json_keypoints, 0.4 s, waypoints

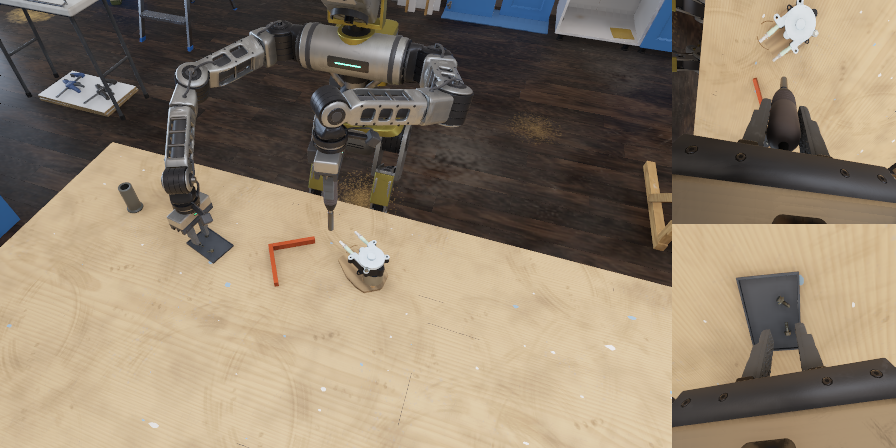R 573 -273 55, 0 2 -100, 98 -19 -1, 28. L 523 95 310, 1 0 -100, 99 16 1, 32. Base. Camera 1172 332 1002, -61 -21 -76, -32 95 -1
{"right": {"points": [573.2, -274.9, 174.5, 549.2, -268.2, 54.6, 596.5, -277.3, 54.4]}, "left": {"points": [521.8, 95.2, 429.8, 549.1, 98.9, 310.2, 497.8, 90.6, 309.5]}, "base": [0.0, 0.0, 0.000]}

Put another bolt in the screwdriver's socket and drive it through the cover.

{"right": {"points": [572.7, -276.5, 160.0, 547.8, -270.7, 39.9, 598.0, -282.3, 40.0]}, "left": {"points": [521.5, 95.1, 430.7, 544.0, 97.9, 311.0, 502.5, 91.3, 310.4]}, "base": [-0.4, 0.0, 0.000]}
